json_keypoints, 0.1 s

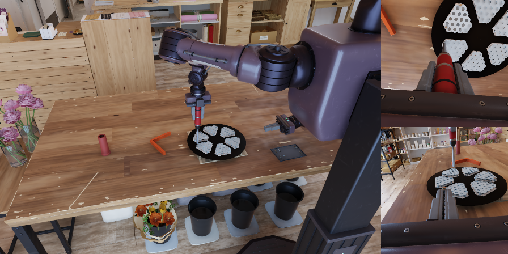R 452 -13 882, 0 99 -13, 100 0 0, 2. L 497 331 971, 0 0 -100, 5 -100 0, 29. Base. Camera -520 563 1644, 80 -16 -58, -20 -98 -1
{"right": {"points": [451.7, -132.4, 896.9, 441.0, -13.4, 881.6, 462.7, -13.4, 881.7]}, "left": {"points": [496.6, 331.2, 1090.7, 497.9, 306.6, 970.7, 495.4, 355.9, 970.7]}, "base": [0.0, 0.0, 0.000]}

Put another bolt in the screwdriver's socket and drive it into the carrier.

{"right": {"points": [451.3, -132.4, 897.0, 441.5, -13.3, 881.7, 461.5, -13.3, 881.8]}, "left": {"points": [496.2, 331.0, 1091.5, 496.8, 320.9, 971.5, 495.8, 341.1, 971.5]}}
